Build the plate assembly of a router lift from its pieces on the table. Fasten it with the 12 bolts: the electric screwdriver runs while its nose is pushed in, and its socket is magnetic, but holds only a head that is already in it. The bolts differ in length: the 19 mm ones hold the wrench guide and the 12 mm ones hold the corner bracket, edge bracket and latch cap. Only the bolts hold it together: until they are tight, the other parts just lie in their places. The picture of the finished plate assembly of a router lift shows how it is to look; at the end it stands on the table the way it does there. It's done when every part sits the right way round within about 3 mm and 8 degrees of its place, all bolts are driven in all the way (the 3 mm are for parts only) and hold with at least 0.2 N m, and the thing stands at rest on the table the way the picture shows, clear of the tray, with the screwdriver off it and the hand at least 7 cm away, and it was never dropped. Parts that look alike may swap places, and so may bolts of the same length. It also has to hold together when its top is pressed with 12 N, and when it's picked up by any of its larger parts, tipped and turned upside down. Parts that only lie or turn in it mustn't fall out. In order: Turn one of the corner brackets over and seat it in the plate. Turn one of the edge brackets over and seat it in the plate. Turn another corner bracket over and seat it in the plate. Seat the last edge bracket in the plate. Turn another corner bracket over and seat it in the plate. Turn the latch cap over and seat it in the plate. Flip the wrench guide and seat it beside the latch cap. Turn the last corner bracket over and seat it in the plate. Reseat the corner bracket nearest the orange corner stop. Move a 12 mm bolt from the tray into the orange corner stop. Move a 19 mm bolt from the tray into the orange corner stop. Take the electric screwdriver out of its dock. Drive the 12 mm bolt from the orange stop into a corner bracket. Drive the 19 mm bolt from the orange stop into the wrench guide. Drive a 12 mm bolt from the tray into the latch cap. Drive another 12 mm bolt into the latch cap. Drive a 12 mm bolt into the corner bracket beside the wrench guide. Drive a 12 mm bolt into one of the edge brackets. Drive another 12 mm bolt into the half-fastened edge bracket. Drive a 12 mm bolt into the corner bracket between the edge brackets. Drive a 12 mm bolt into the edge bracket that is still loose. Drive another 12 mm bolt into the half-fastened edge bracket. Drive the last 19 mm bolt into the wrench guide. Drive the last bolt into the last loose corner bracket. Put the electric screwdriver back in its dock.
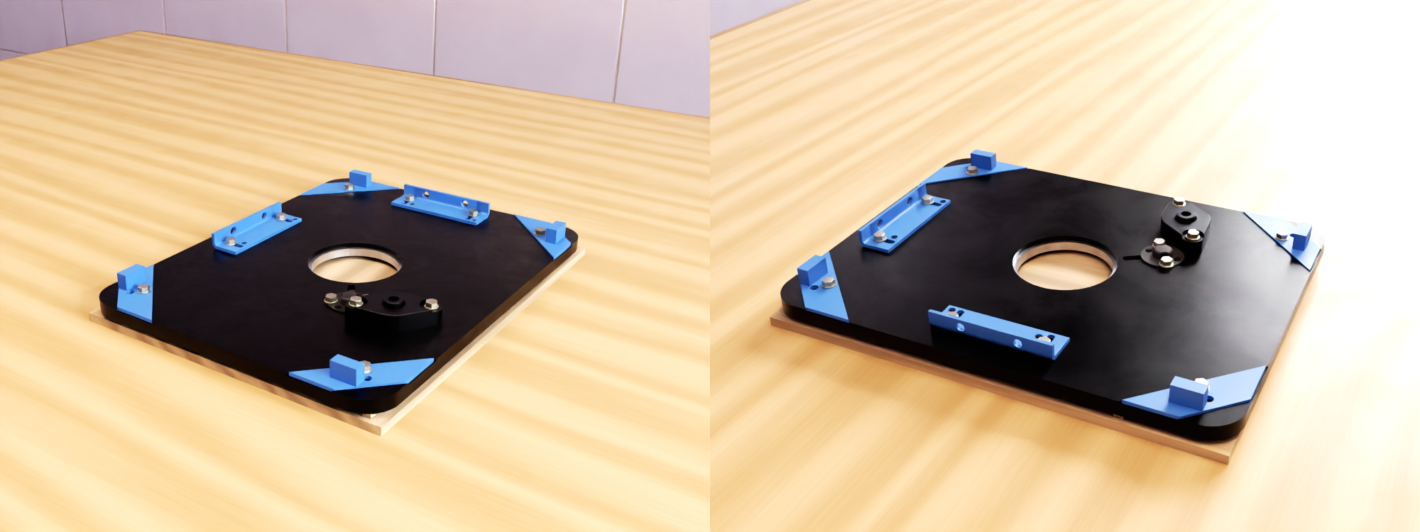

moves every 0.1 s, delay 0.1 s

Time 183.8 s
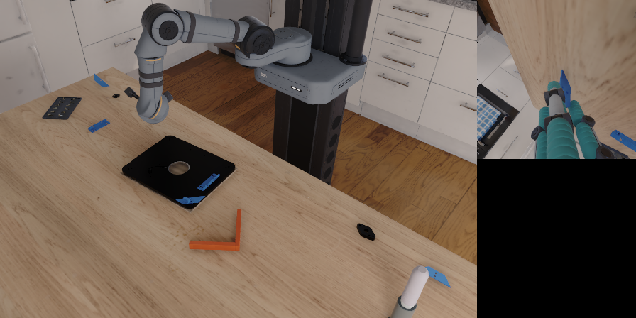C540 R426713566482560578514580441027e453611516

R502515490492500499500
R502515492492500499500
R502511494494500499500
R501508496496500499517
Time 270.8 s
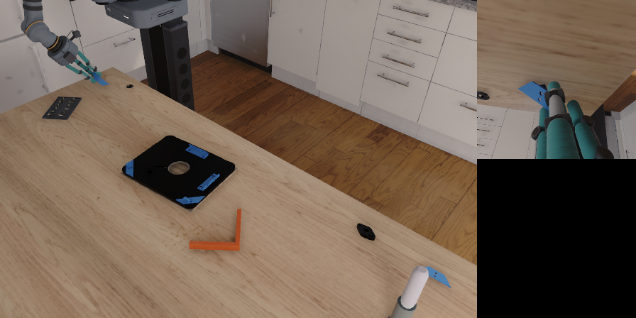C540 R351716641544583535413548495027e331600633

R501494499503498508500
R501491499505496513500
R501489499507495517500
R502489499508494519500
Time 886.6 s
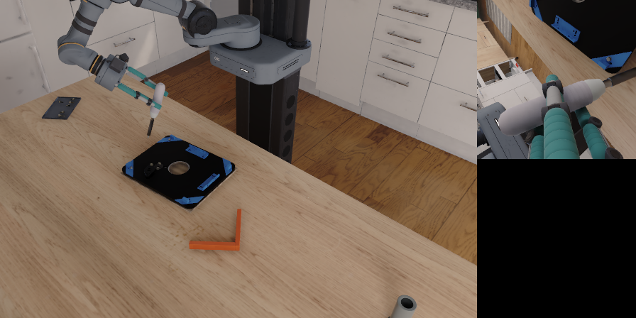C540 R443683538586551495453572449044e414602562

R542487476501500485500
R539489478501499485500
R531494482501499488500
R523499487501500491500
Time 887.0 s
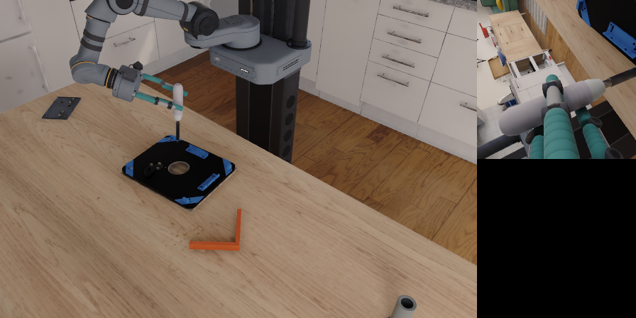C540 R459679528594533496470581450044e417607552

R514503493501500495500
R507505497500500497500
R502505499
R500504500
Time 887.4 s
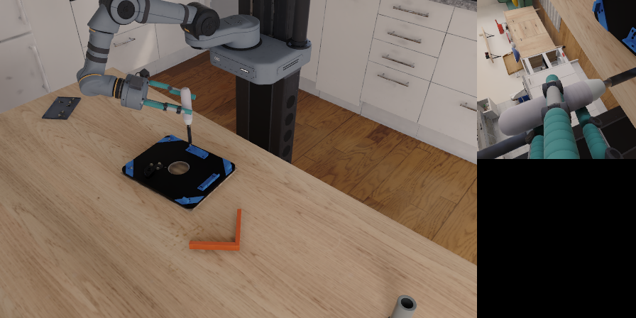C540 R463681526596527497475583451044e417611548

hold
hold
hold
hold
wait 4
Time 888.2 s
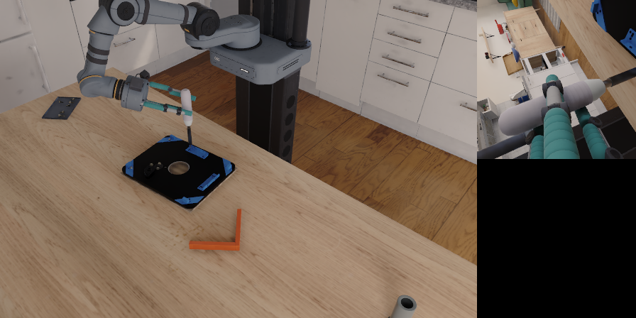C540 R463681526596528497474583451044e417611548

hold
hold
hold
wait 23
R499501500
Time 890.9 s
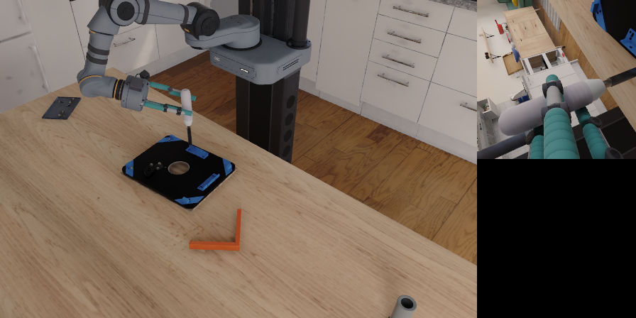C540 R463681526596528497474583451044e417611548

R499502500
R499502500
R499502500
R500502500
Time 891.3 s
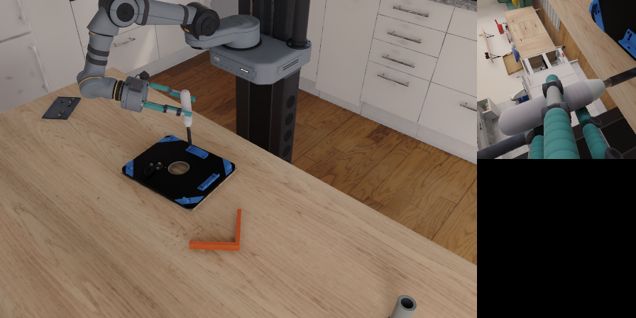C540 R463682526596527497475583451044e417612548

R500502500
hold
R500501500
R500501500
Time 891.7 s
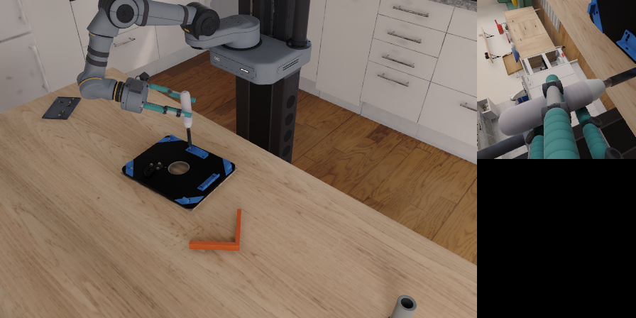C540 R463683526596528497474583451044e416613548

R500501500
R500502500
R500502500
R500502500
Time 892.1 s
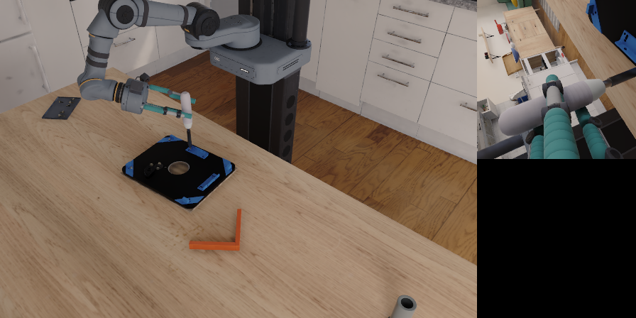C540 R463684526596527497475583451044e416613548

R500502500
R500503501
R500503501
R500499500
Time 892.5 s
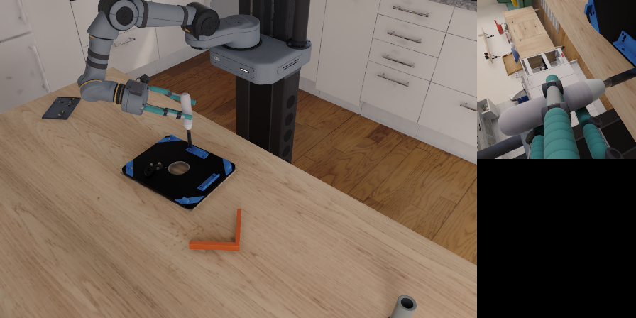C540 R463685526596527497475583451044e416614548

R500499500
hold
hold
hold
hold
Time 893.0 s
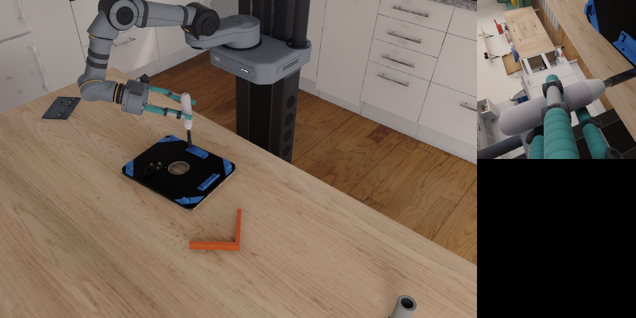C540 R463685526596528497474583451044e416614548

hold
R500500500
R500502500
R500504500
R500505500
R500505500
hold
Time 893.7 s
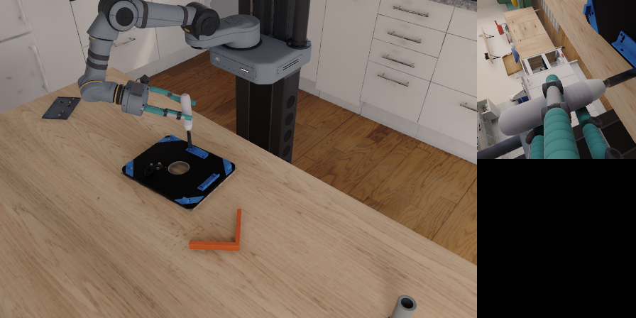C540 R463686526596527496475583451044e416615548

hold
R500504500
R500505500
hold
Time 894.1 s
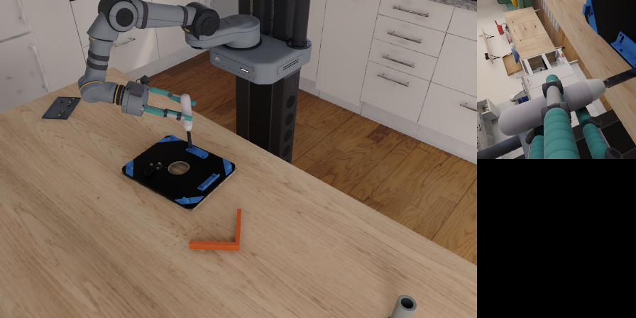C540 R463686526596527496475583451044e416616548

hold
hold
R501505500
hold
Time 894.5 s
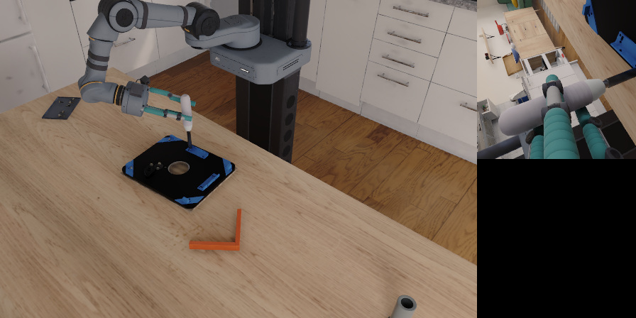C540 R463686526596527496475583451044e416616548

hold
hold
hold
R500505500
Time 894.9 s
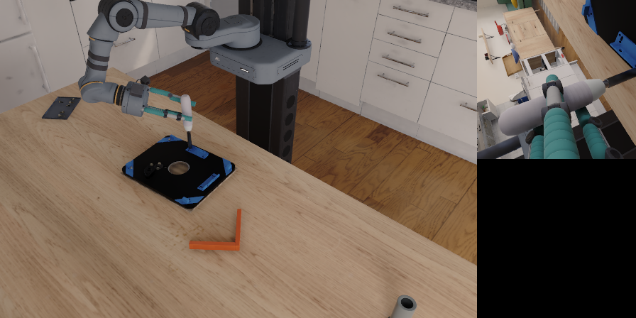C540 R463686526596527496474583451044e416616548

hold
hold
hold
hold
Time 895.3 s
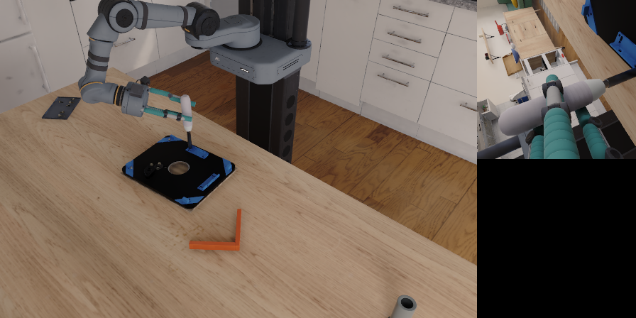C540 R463687526596527496475583451044e415616547

hold
R501505500
hold
hold
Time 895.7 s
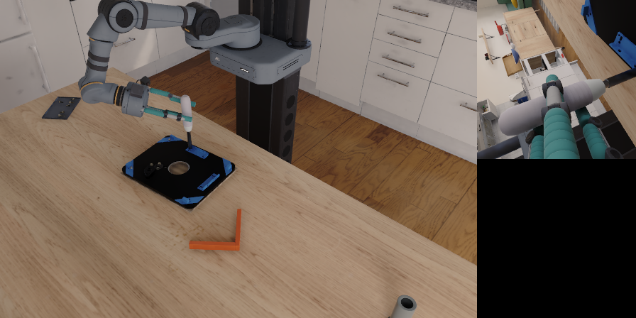C540 R463687526596527496474583451044e415616547

R500505500
hold
hold
hold
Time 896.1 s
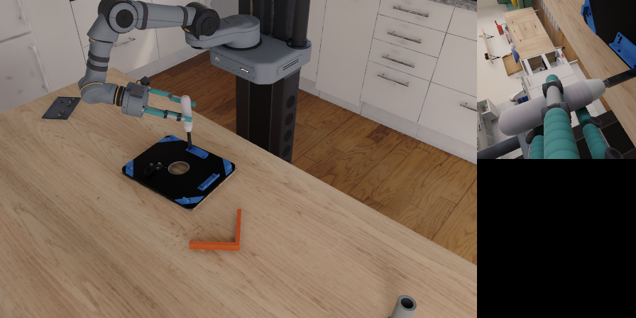C540 R463687526596527496475583451044e415616547

hold
R500505500
hold
hold
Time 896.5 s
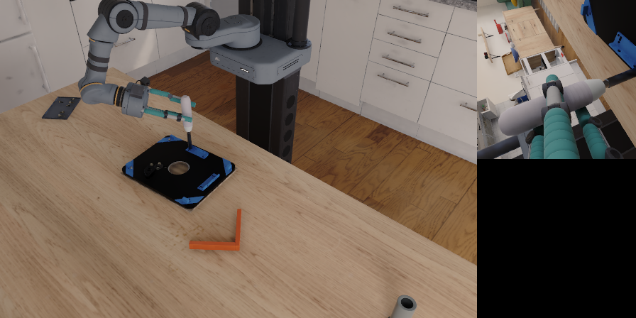C540 R463687526596527497475583451044e415616547

hold
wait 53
R501503500
R501501501
R501496500
